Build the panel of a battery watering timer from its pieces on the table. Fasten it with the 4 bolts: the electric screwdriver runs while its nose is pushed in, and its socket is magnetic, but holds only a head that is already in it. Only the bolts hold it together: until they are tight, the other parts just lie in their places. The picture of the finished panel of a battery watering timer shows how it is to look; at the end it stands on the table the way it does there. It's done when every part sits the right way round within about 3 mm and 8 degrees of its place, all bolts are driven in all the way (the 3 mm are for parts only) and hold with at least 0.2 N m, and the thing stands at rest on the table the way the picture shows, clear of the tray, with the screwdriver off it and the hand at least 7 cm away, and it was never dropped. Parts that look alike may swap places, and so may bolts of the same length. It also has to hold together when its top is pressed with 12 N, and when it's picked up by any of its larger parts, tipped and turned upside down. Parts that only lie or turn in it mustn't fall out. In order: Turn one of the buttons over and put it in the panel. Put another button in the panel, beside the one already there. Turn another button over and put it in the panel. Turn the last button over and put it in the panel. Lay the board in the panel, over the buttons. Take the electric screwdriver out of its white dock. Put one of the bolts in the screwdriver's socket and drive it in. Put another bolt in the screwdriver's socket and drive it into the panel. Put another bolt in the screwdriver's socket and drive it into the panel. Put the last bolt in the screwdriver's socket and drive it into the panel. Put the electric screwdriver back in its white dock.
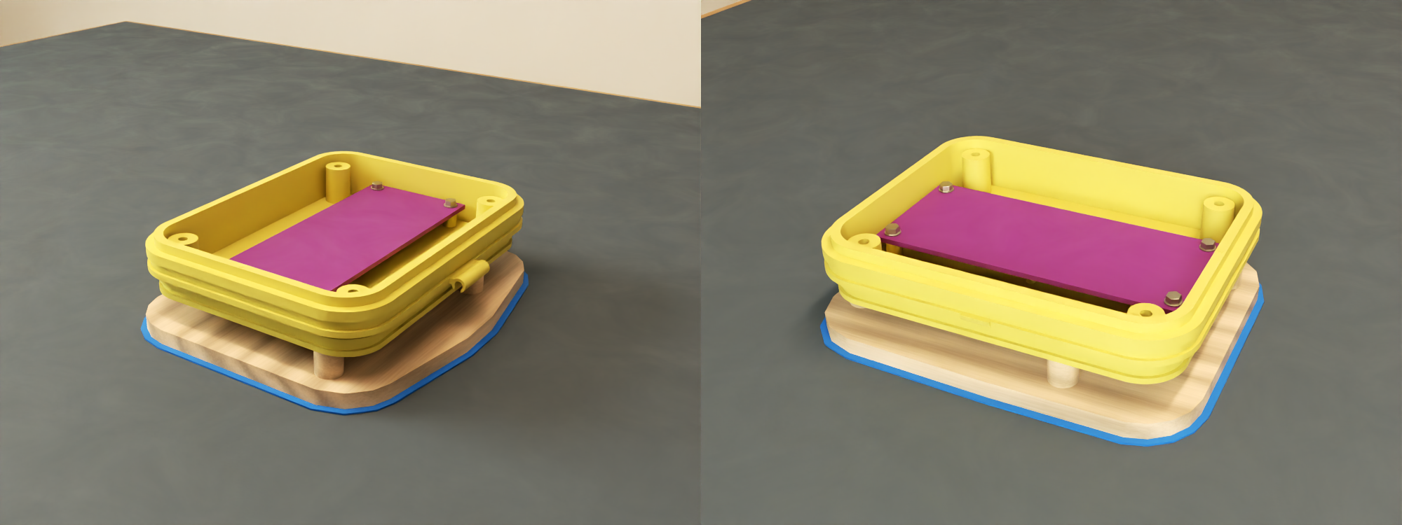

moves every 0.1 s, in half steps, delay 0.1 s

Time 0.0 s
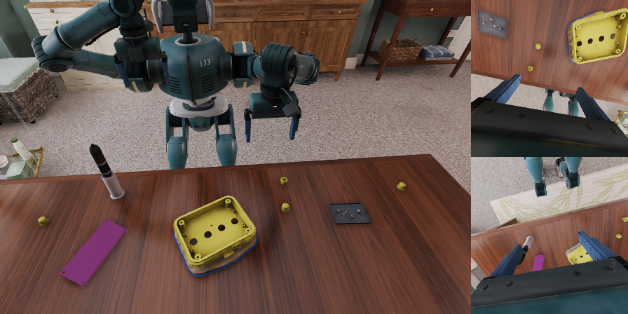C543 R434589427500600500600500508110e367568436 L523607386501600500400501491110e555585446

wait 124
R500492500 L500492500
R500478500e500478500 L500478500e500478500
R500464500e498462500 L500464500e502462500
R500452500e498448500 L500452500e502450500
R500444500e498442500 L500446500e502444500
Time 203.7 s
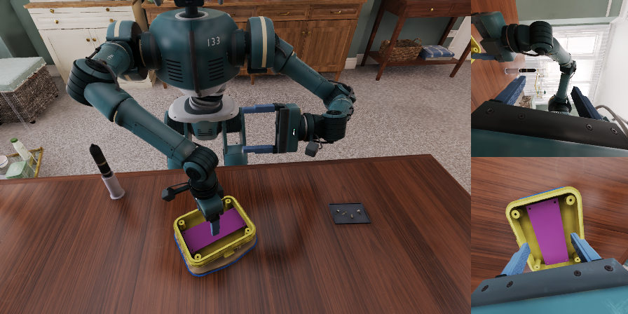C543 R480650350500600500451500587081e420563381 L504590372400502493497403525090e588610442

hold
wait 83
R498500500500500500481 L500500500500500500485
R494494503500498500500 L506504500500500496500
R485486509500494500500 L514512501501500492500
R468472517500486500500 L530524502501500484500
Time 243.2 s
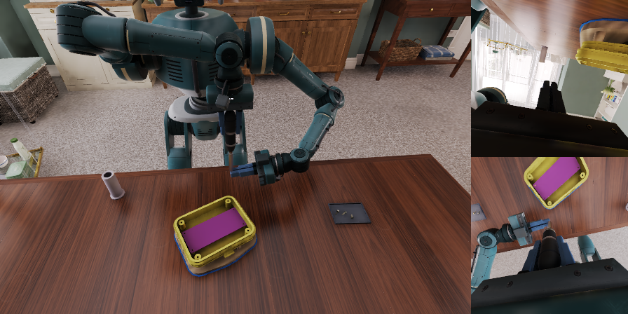C543 R495604390500600500400500492030e421539389 L496644389402518493507500400003e586619457

hold
L498498500
L500502498
L500506500
hold
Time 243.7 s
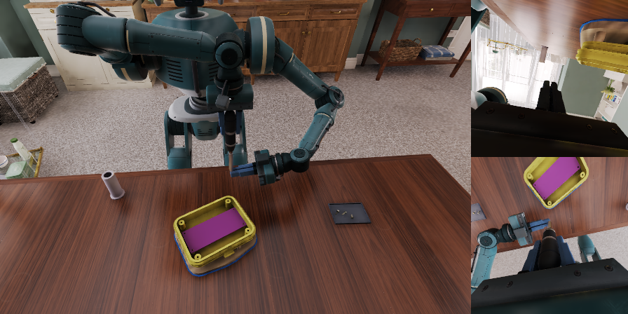C543 R495604390500600500400500492030e421539389 L496645389402518493507500400003e586619457

hold
L500500500
hold
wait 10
L500498500500500500515
L500500500500500500509
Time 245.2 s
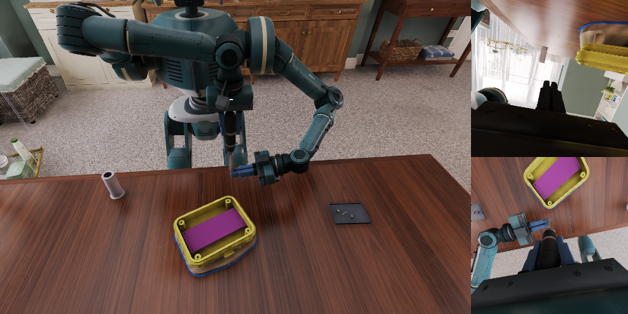C543 R495605390500600500400500492030e421539389 L496645389402518493507500400007e586619457

hold
hold
hold
L504500500
L512500501
R500498494 L530504500504500496500
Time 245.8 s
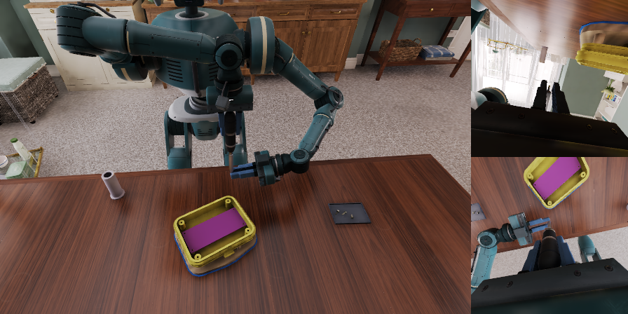C543 R495605390500600500400500492030e421539389 L496645389402518493507500400012e586619457

R501498484 L548508498509498491500
R503502466 L565512493515496483500
R506510448 L577516488524494478500
R508524432 L588518483531492470500
R508538426 L590518481535488465500
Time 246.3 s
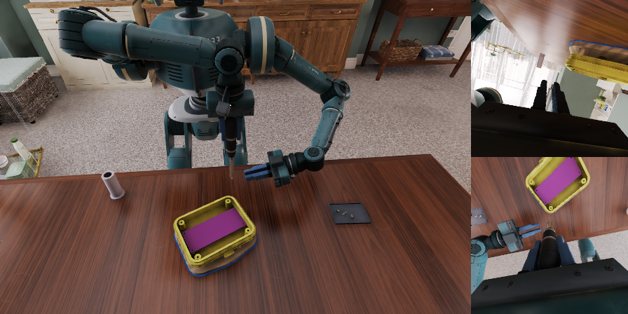C543 R496607381500600500400500492030e423543387 L512648388405532493511513402012e593609458

R505546434500500500500 L592518479537484461500
R504546450 L594520480537482459500
R502540470 L596518480534478459500
R501528488 L596518480532476458500
R500514498 L596518480532474458500
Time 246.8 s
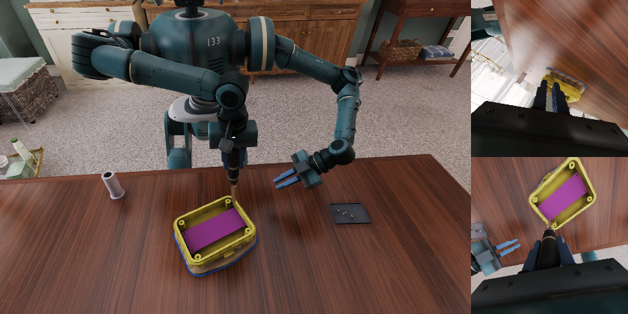C543 R497618368500600501400500492030e426551385 L537652383424565494537535414012e597597456

L596518478529472460500
L596518476525470460500
L596516478524468458500
L598516480522466458500
L598514478520464457500
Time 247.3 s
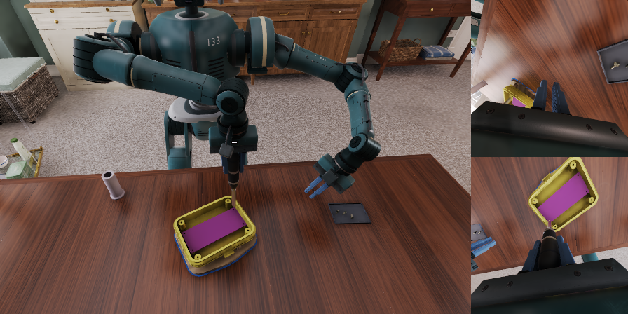C543 R497619368500600500400500492030e426551385 L563657377455589497571534438012e597595451

L598514478515464459500
L596514478513464459500
L588516481509468461500
L572520484507474466500
L553524488504480476500
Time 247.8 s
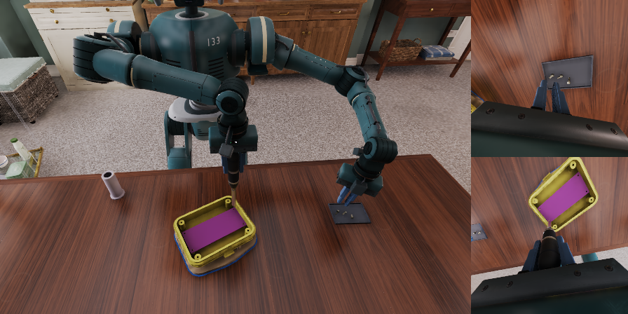C543 R497619368500600500400500492030e426551385 L587660371490600500594509467012e595596445

L533528493501486484500e495504488
L516526497
L506518498
L500510500500500498500
hold
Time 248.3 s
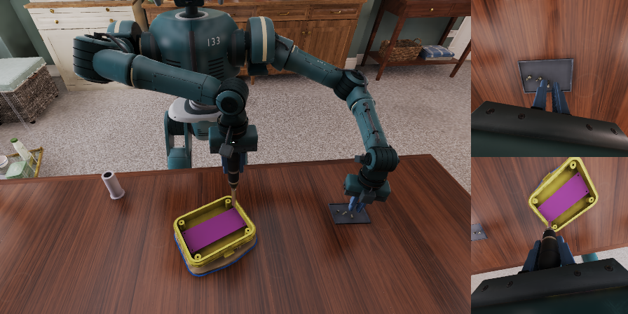C543 R497619368500600501400500492030e426551385 L594666370500600501597500476012e594597443

L500502500500500500500
L500500500
hold
hold
hold
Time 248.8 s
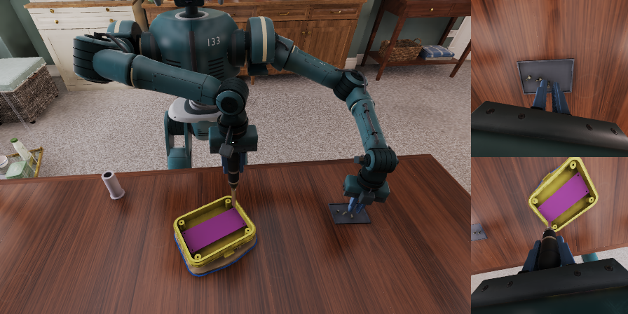C543 R497619368500600501400500492030e426551385 L593666370500600501597500476012e594597443

hold
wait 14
R500500500
R500502500
R500504502
R500506502
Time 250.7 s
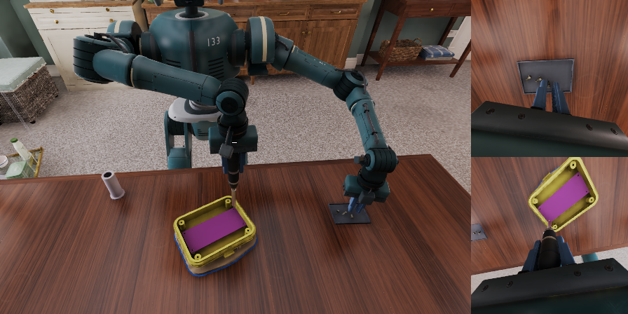C543 R497620368500600501400500492030e426552385 L593666370500600501597500476012e594597443

R500508500
R500508500
R500508500
R500508500
R500508500
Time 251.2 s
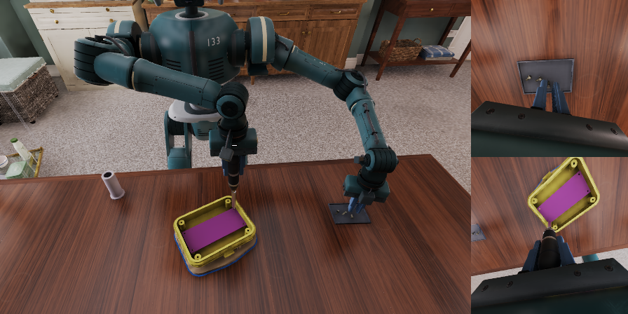C543 R497622368500600501400500492030e426553384 L593666370500600501597500476012e594597443

R500508500
R500508500
R500506500
R500506500
R500506500
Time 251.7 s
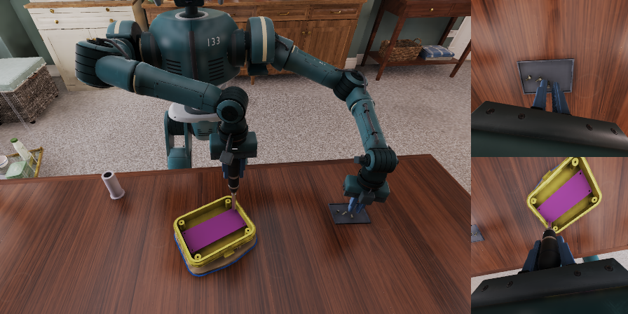C543 R497625368500600501400500492030e426554384 L593666370500600501597500476012e594597443

R502506500
R500498500
hold
hold
hold
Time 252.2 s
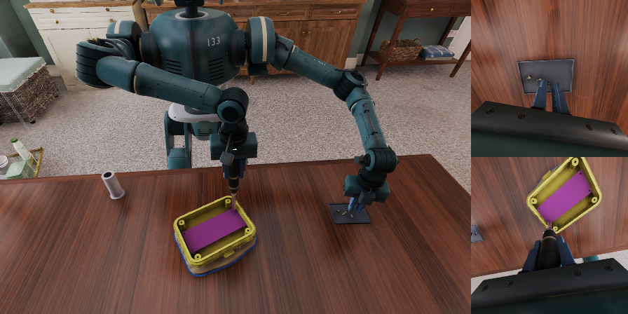C543 R497625368500600501400500492030e426554384 L593666370500600501597500476012e594597443

hold
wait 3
R502502500
R502506500
R500512502
R500514500
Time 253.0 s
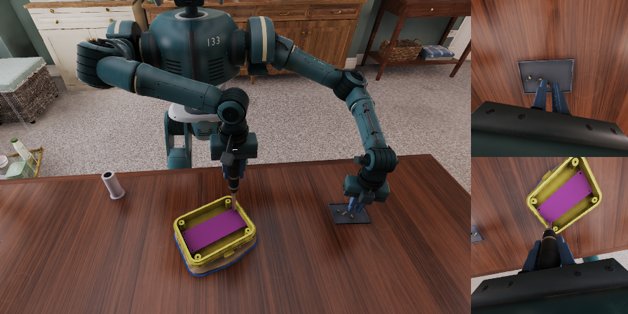C543 R497625368500600500400500492030e426554384 L593666370500600501597500476012e594597443

R500512500
R500512500
hold
R500512500
R500514500
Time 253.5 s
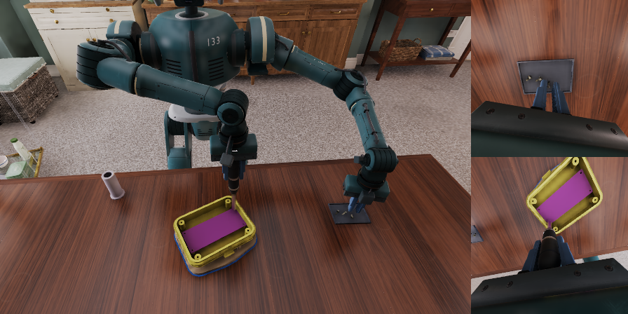C543 R497626368500600500400500492030e426555384 L593666370500600501597500476012e594597443

hold
hold
hold
R500514500
hold
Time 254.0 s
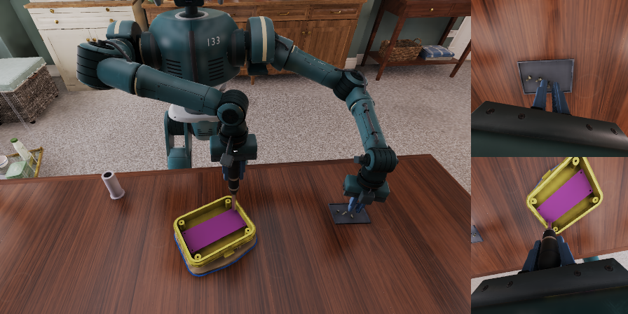C543 R497626368500600500400500492030e426555384 L593666370500600501597500476012e594597443

hold
R500514500
hold
R500514500
hold
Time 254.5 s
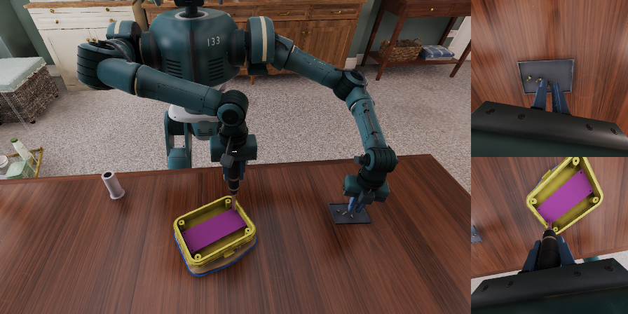C543 R497626368500600500400500492030e426555384 L593666370500600501597500476012e594597443

R500514500
hold
R500514500
hold
R500514500
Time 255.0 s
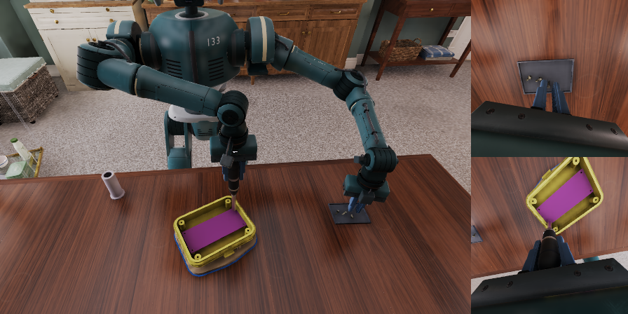C543 R497627368500600500400500492030e427555384 L593666370500600501597500476012e594597443

hold
R500514500
hold
R500514500
hold
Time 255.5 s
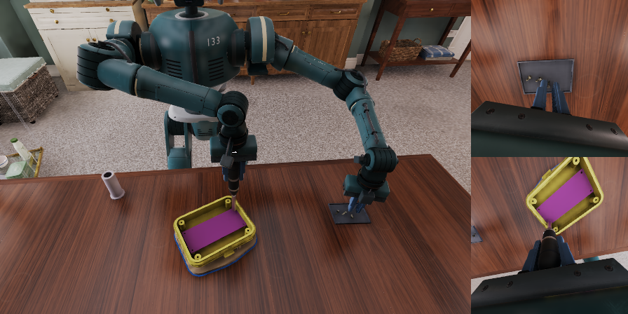C543 R497627368500600500400500492030e427555384 L593666370500600501597500476012e594597443

R500516500
hold
hold
hold
hold
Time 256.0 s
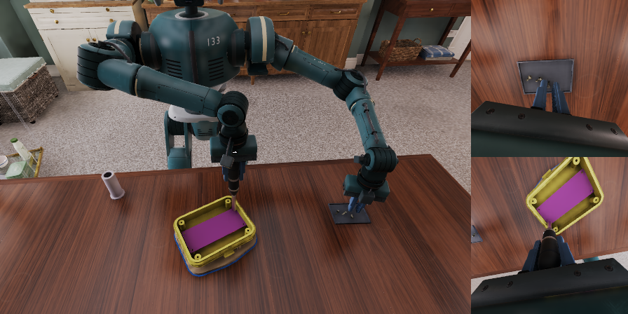C543 R497627368500600500400500492030e427555384 L593666370500600500597500476012e594597443

hold
Re491542489
hold
R500514500502500498500
R500512500
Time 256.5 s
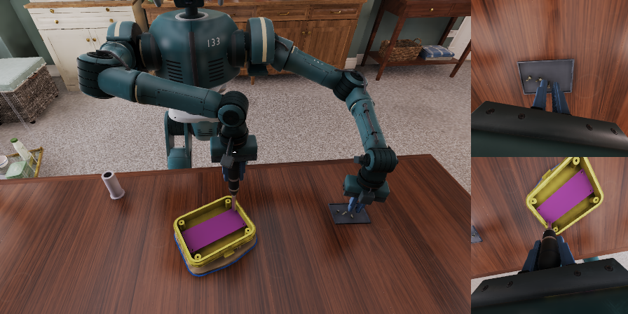C543 R497627368500600501400500492030e425560383 L593666370500600501597500476012e594598443

R500508500
R500502500
R500494502
R502484502
R502474502
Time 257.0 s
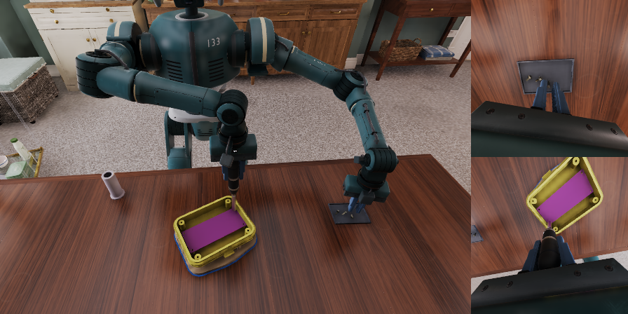C543 R497626368500600501400500492030e425559383 L593666370500600501597500476012e594598443

R502458502
R500456500
R500466498
R500478500
hold
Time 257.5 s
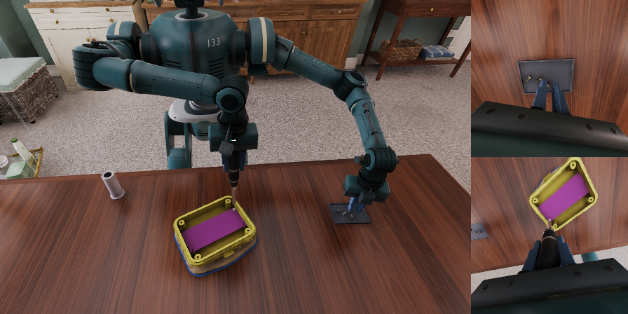C543 R497617368500600501400500492030e425555384 L593666370500600501597500476012e594598443

R500494500
hold
hold
hold
R500500500
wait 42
L500500500500500500496
L500502500
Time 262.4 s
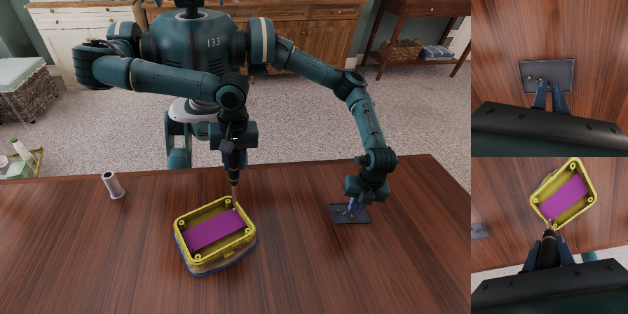C543 R497617368500600501400500492030e425555384 L593666370500600501597500476011e594598443

hold
L500506502500502500500
L500508502
L502512502500502500500
L502512502500502500500
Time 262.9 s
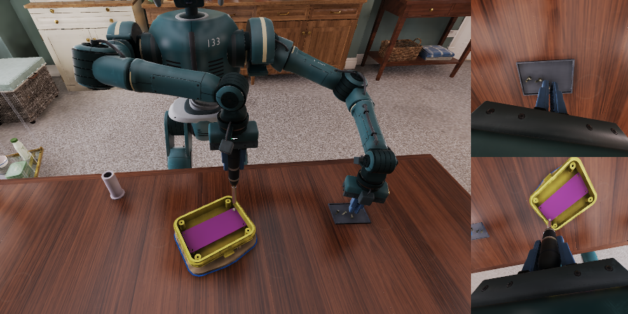C543 R497617368500600501400500492030e425555384 L593668370500600501597500475005e594598443

L500512502500502500500
L500510500
L500510500
L500508498
L498506496
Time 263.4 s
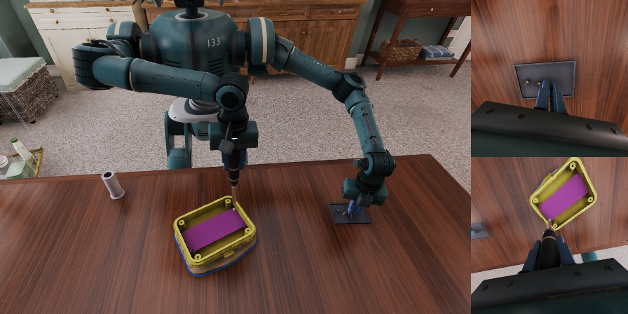C543 R497617368500600501400500492030e425555384 L594671370500600501597500474005e593599443

L499502492
hold
L498500496
hold
L500502500500500500504
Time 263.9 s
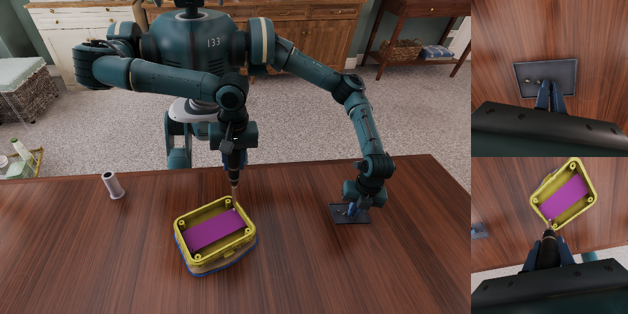C543 R497617368500600501400500492030e425555384 L593671369500600501597500474005e593600441

L500504502
L500506502
L500506500
L500504500
L500504500
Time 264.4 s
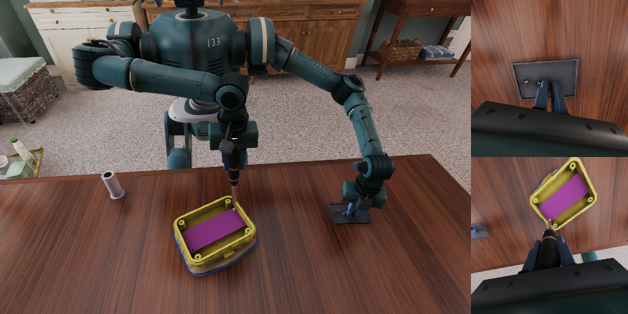C543 R497617368500600501400500492030e425555384 L593672369500600501596500474009e592600441

L500504500500500500491
L500500500
hold
hold
hold
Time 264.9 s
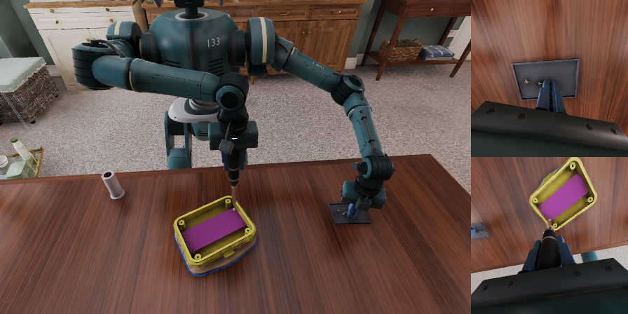C543 R497617368500600501400500492030e425555384 L593672369500600501596500474003e592600441

hold
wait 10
R500494504 L500496500
R499486512 L500488500
R496472526 L496476502500502502500
R495462542 L486466505500506506500
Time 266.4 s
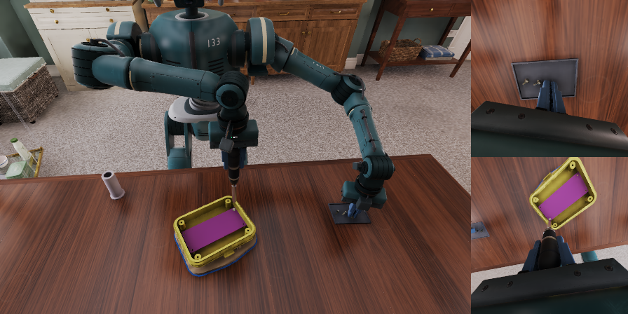C543 R497615369500600501400500492030e424553384 L593671369500600501596500474003e593600442

R493456556 L469462508499512514500
R494458568 L451464512496518522500
R494468568 L432472517494524528500
R495484558 L416480521493530536500
R497496542 L406484522491534539500
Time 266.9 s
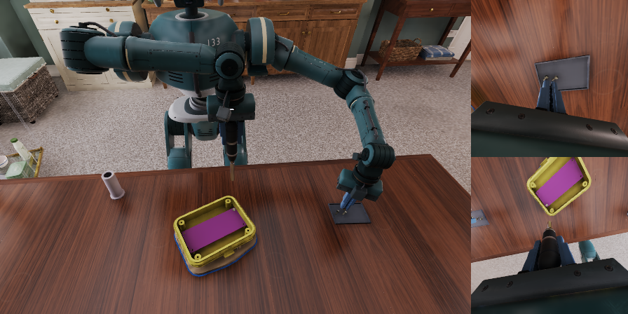C543 R496606385500600501400500492030e421546386 L581662372483598499590515459003e595597447

R498500526 L404486522487534541500
R499500514 L404486522482534543500
L404486520480534543500
L404486522479532540500
L406484522477530540500
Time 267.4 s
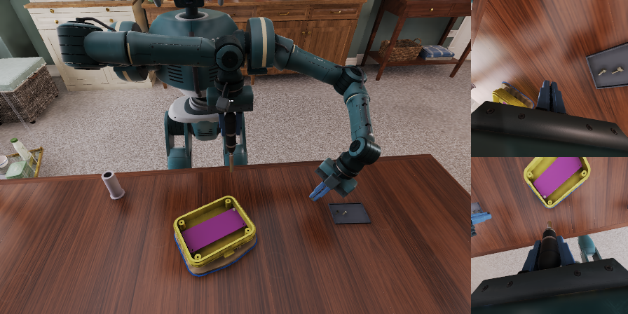C543 R495606390500600501400500492030e421545386 L556659378447585497562536430003e596598453

L406482522472528542500e501506516
L406480522470526542500
L406480522471524540500
L406480522469522540500
L406480522467520539500
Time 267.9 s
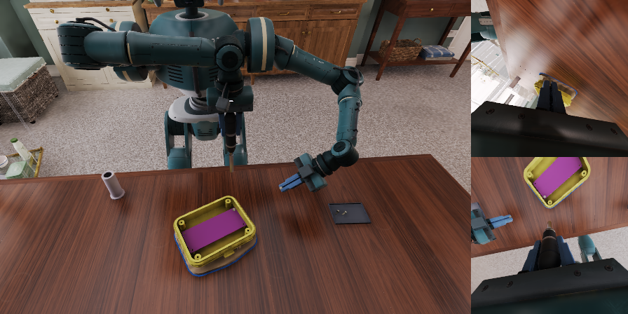C543 R495606390500600501400500492030e421545386 L531654384419559495529532410003e595603456

L410482523465516539500
L412482521465514537500
L416482521467512535500
L422484516471508530500
L433488513478504522500
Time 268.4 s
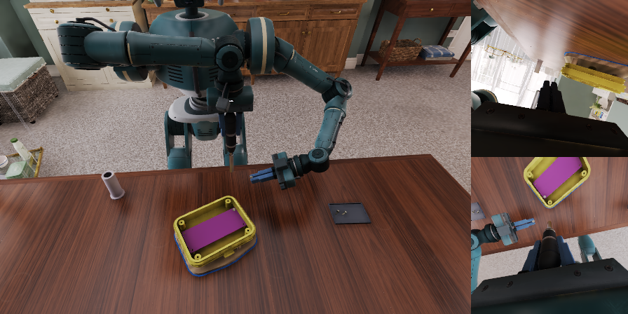C543 R495606390500600501400500492030e421545386 L508650389404527494509509401003e589616459

L449494508487502513500
L470496504
L484498499498502502500
L494500500
L500502500500500500500
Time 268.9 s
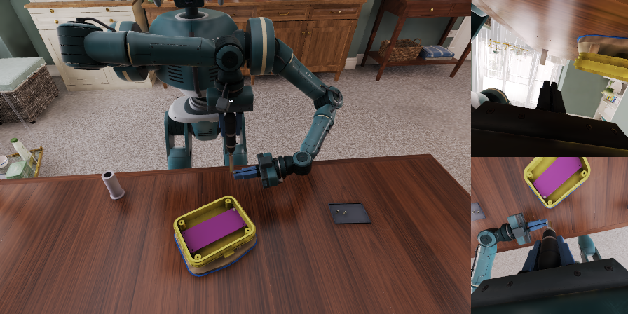C543 R495606390500600501400500492030e421545386 L498649390402518494506500400003e586621458

hold
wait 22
L498500500
L496498500
L492498499
L490498499
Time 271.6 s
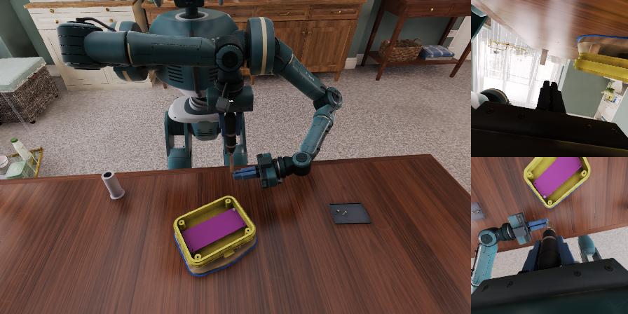C543 R495606390500600501400500492030e421545386 L498649390402518494507501400003e586621458

L490498497
L492494497
L496492498
L498492500
L500492500
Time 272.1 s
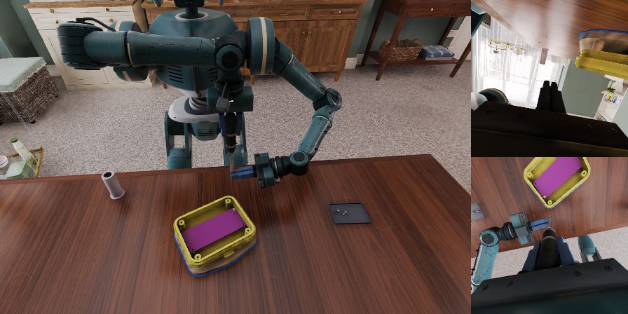C543 R495606390500600501400500492030e421545386 L496647390402518494506501400003e585621457

L500492500
L500492500
R500500500 L500500500
hold
hold
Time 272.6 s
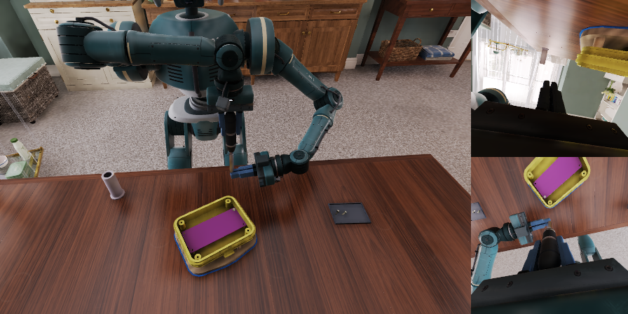C543 R495606390500600501400500492030e421545386 L496647390402518494507501400003e585621457

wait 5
L500498500
L500492500
L500488500
L500486500
L500488500
